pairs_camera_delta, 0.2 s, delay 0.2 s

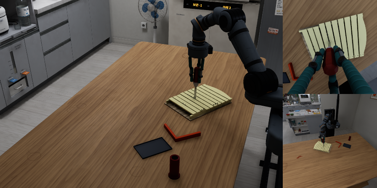R 289 -80 1743, 3 86 50, 44 -46 77, 32. Base. Camera 945, -2 -87 -49

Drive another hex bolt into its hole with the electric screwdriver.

position x=+1 y=-16 z=-10 rotation rx=-0.1 ry=-0.1 rz=+0.0 grip=-13 | base forward=+0 left=+0 turn_left=+0.0
